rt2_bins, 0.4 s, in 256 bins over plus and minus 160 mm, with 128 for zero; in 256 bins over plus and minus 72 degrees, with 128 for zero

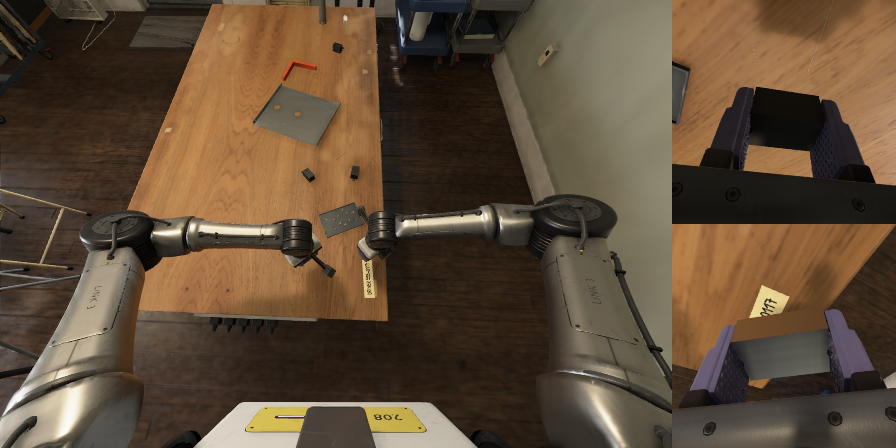R 395 -112 99, -1 0 -100, 59 -81 -1, 58. L 377 93 100, 0 0 -100, -63 78 0, 44. Base. Head 0 69. Camera 216 0 777, 36 0 -93, 0 -100 0

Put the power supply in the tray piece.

0 128 127 129 128 128 131 126 128 128 128 128 128 128 162 128 128 128 128 128
